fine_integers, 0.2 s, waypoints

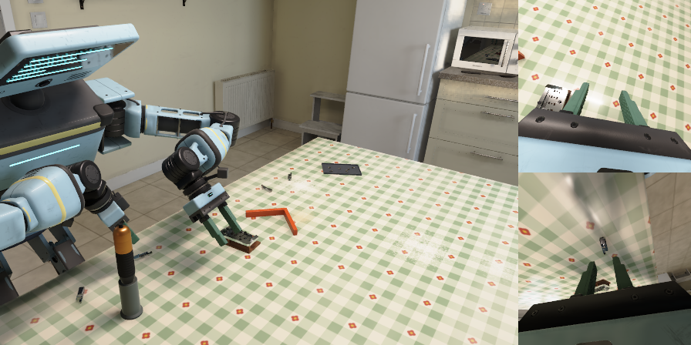R 339 90 841, 15 45 -88, -95 31 0, 30. L 553 220 862, 67 8 -74, 12 -99 0, 56. Base. Camera 1113 -455 1429, -52 74 -41, 81 59 3
33889,8974,84051,-15947,21985,3975,2993,55252,22030,86196,-28835,-1778,-11160,5575,0,0,0

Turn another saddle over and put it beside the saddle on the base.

33982,9021,83957,-15947,21988,3972,2993,55252,22029,86197,-28858,-1780,-11157,5575,0,0,0
